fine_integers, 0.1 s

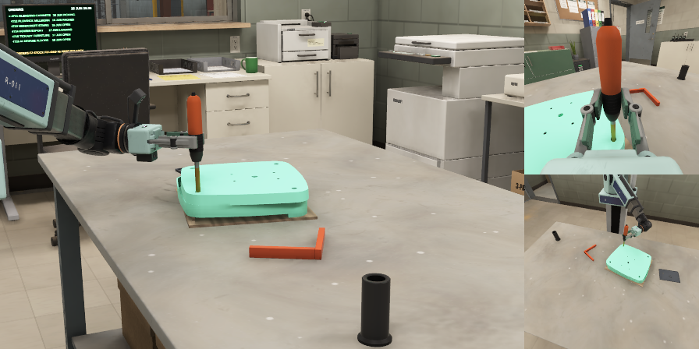R 562 226 174, 75 -66 1, -66 -75 -1, 30. Base. Camera 43 -1250 473, 40 88 -23, 91 -42 -1
56247,22593,17432,17897,-6799,18169,2972,0,0,0

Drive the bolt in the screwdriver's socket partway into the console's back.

56341,22614,17491,17961,-6786,18098,1991,0,0,0
